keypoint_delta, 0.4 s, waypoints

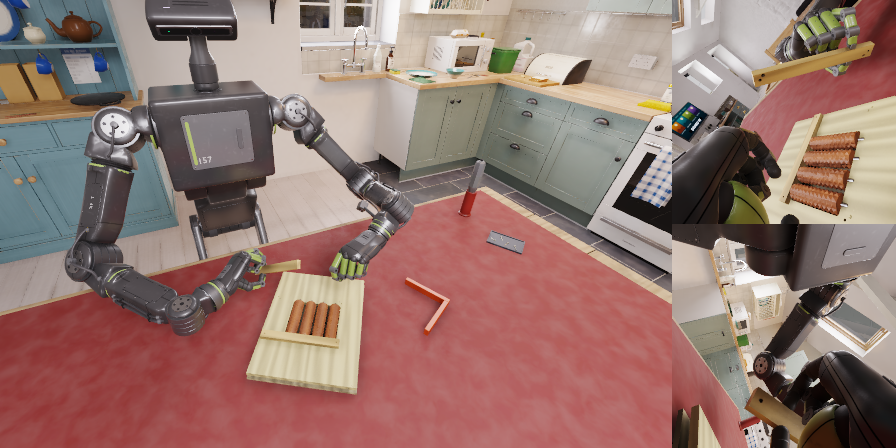R -160 574 588, 76 48 44, -4 -64 77, 7, tips 18 31 107, 18 61 108, 7 45 63, -10 43 56, -22 42 51. L 45 570 550, -16 93 -32, 77 33 55, 22, tips 16 -21 107, 17 -72 108, 6 -44 74, -10 -40 66, -21 -39 59. Base. Camera 681, 2 58 81, 100 -3 0

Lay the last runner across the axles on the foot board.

R543490517434567477437585473t500509496i502489494m500500500r499500500l500500500 L500501503512500499504499494i500500500m500500500r500500499l500500500
